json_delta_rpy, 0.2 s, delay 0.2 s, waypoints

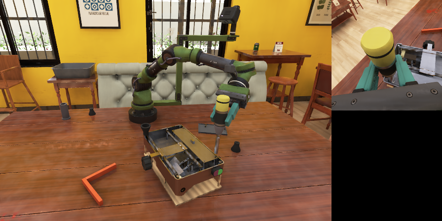R 550 238 256, 59 -59 -56, -71 -71 -1, 37. Camera 1075 -5 535, -90 12 -42, 13 99 1

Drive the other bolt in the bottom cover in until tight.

{"arm": {"position": {"x": -1.0, "y": 0.9, "z": -8.4}, "rotation": {"roll": -0.1, "pitch": 0.3, "yaw": -0.3}, "grip": 0.29}}
